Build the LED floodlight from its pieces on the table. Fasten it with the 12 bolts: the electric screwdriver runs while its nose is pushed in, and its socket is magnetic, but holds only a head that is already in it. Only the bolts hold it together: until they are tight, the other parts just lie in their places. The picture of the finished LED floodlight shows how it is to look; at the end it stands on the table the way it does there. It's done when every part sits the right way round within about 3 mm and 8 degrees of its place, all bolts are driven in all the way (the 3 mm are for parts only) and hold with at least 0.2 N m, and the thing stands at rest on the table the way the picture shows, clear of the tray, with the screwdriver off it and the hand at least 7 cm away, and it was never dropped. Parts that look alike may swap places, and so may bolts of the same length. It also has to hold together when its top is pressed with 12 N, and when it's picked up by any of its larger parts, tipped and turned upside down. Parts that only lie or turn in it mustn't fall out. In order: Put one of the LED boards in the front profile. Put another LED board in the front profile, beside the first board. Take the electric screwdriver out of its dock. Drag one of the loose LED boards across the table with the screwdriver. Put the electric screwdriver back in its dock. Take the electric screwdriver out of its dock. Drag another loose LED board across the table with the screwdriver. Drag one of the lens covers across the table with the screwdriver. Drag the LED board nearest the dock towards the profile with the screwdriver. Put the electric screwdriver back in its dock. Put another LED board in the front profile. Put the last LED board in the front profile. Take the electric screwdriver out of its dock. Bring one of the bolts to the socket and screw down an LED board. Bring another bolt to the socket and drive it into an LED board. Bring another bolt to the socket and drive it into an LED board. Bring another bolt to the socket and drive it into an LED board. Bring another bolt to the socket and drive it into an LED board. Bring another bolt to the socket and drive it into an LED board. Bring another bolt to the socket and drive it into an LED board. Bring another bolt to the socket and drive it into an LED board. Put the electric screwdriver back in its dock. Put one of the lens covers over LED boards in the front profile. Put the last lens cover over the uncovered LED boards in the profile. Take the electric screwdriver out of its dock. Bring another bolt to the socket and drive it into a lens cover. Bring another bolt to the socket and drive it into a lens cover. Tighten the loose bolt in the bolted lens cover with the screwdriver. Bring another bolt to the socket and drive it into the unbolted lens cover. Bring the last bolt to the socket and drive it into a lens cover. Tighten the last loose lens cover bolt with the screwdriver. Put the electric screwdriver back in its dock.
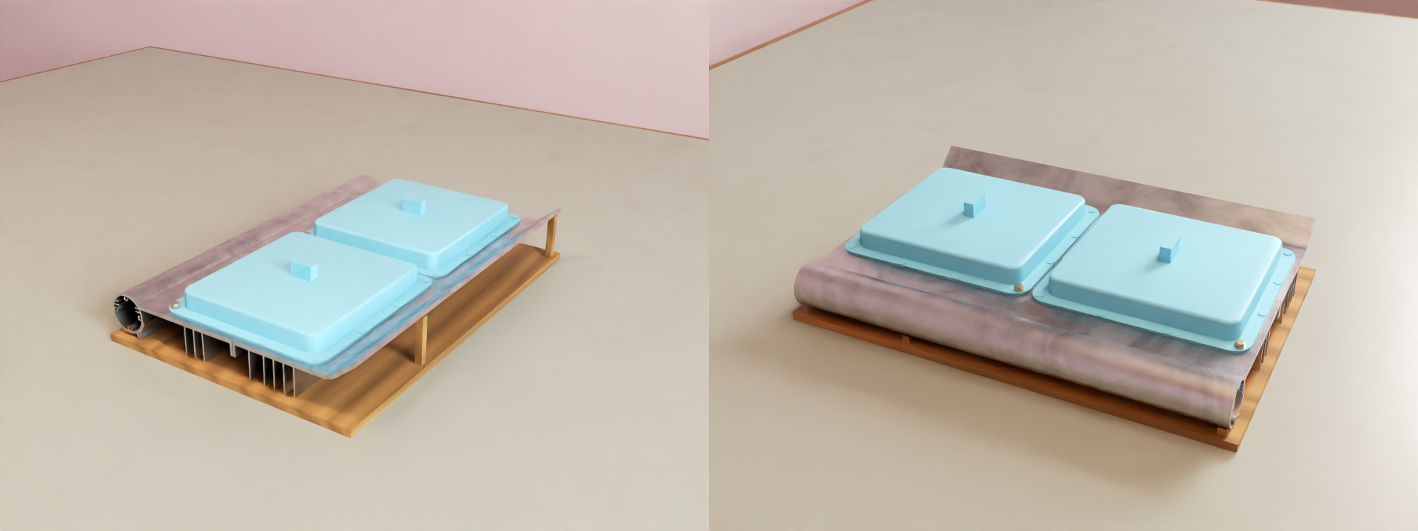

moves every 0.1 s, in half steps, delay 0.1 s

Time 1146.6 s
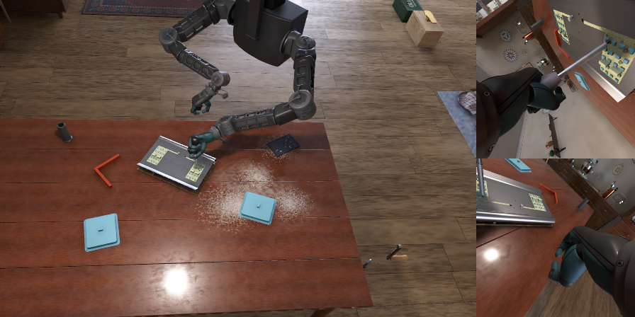C553 R481831561500600500406500466003t518534606i518561608m506543574r490540566e439776632 L478812477475511404596492474000t536437603i519465571m505467571r491470565e592757512

L496504505
L495502503
L496502500
L497502499m501487489
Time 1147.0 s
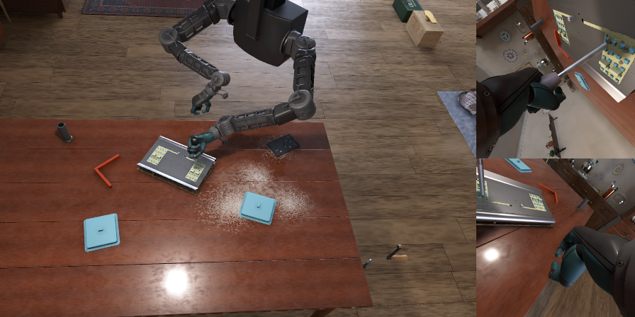C553 R481831561500600500406500466003t518534606i518561608m506543574r490540566e439776632 L477812477475511404596491474000t536437603i519465571m505466571r491469565e591758512

L497502499
L501502497
hold
L504500500m500487488
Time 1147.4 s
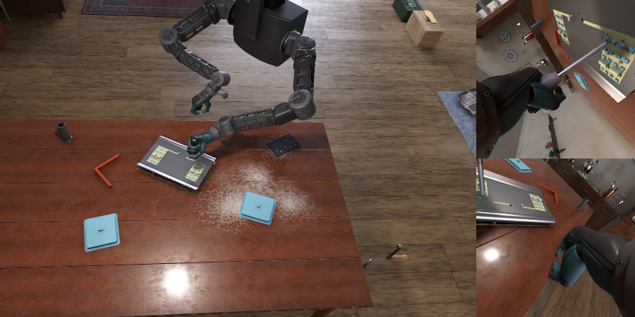C553 R481831561500600500406500466003t518534606i518561608m506543574r490540566e439776632 L477812476475511404596492474000t536437603i519465571m506466571r491469565e591757512

L505500502i502491486
L505502504
L501502506
L498502505m499487488
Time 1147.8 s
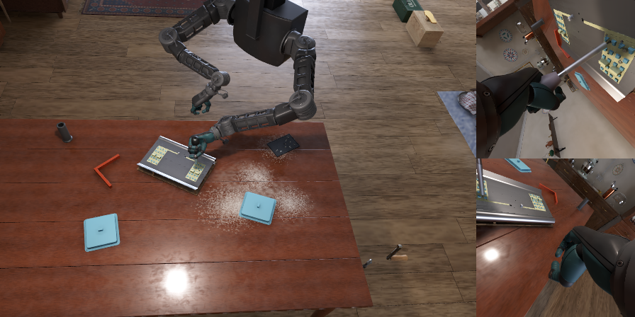C553 R481831561500600500406500466003t518534606i518561608m506543574r490540566e439776632 L478812476475511404596492475000t536437603i520465571m506466571r491470565e592758512

L495502507
L494502506
L493502504
L495502498
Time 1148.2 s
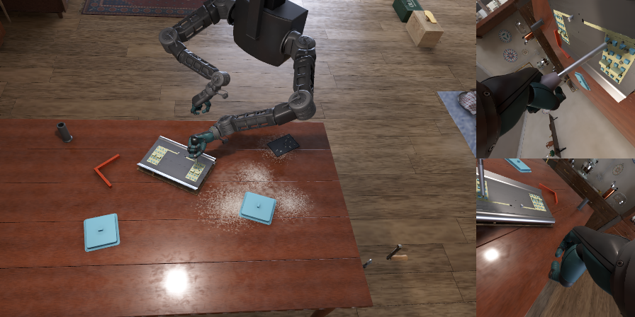C553 R481831561500600500406500466003t518534606i518561608m506543574r490540566e439776632 L477812477475510404596491474000t536437603i520465571m505466571r491469565e591758512

L496502497
L500502496
L504502495r498488486
L505502497498500501500m500487488
